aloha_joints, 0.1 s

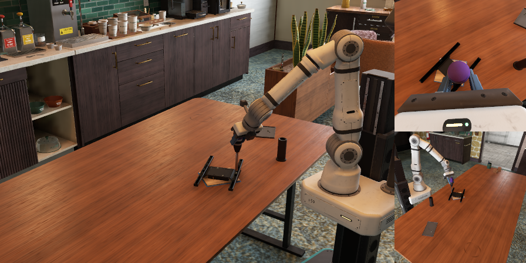R joints 38 0 135 -57 40 105, 297 -338 178, -10 -61 -79, -99 16 0, 37. Torso joints 380. Base. Camera 1498 866 930, -59 -71 -39, -77 64 0
[0.664, 0.008, 2.351, -1.000, 0.696, 1.837, 0.33, 0.380, 0.000, 0.000, 0.000]

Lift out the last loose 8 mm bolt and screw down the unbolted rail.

[0.660, 0.015, 2.357, -1.012, 0.692, 1.857, 0.24, 0.380, 0.000, 0.000, 0.000]
